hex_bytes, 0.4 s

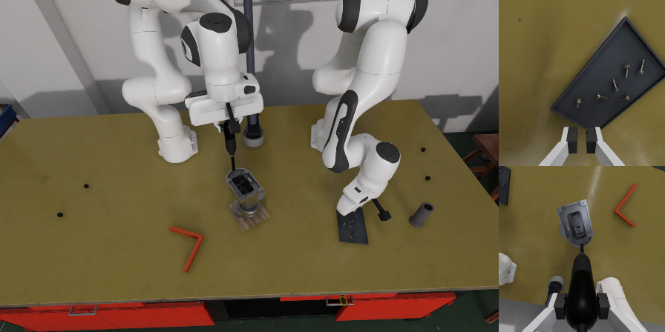R -81 490 601, -1 100 0, -96 -1 -28, 33. L 351 830 539, -6 100 1, -85 -5 -52, 9. Camera 884, -3 74 67, 100 4 0

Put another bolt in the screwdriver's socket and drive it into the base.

800800800800800800B768297CA8DB88D84D9ECE0C
